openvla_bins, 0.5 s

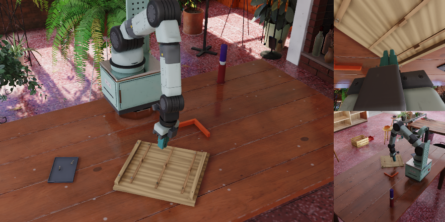R -18 135 1654, -17 74 65, -71 37 -60, 6. Camera 1068, 2 -84 -54

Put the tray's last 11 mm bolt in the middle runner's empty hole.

170 134 145 146 72 120 0
